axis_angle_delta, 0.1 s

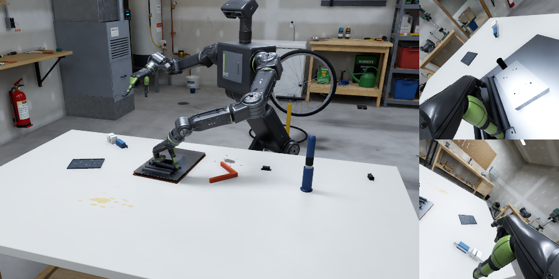R 520 -239 1018, 33 9 -94, 91 24 34, 72, tips 15 -12 123, 15 106 123, 6 43 75, -10 40 66, -21 39 59. L 587 176 795, 0 0 -100, -56 83 0, 72, tips 15 13 123, 15 -106 124, 6 -43 75, -10 -40 66, -21 -39 60. Base. Camera 1229 1495 1476, -52 -78 -36, -83 55 0

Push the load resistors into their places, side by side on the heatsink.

right position: 0.0 0.0 0.0; gripper: 7.2; thumb: 0.0 0.0 0.0; index: 0.0 0.1 0.0; middle: 0.0 0.0 0.0; ring: 0.0 0.0 0.0; little: 0.0 0.0 -0.1
left position: 0.0 0.0 0.4; rotation: -0.06 0.33 -0.94 0.1; gripper: 7.1; thumb: 0.0 0.0 0.0; index: 0.0 0.0 0.0; middle: 0.0 0.0 0.1; ring: 0.0 0.0 0.0; little: 0.0 0.0 0.0
base: 0.0 0.0 0.0
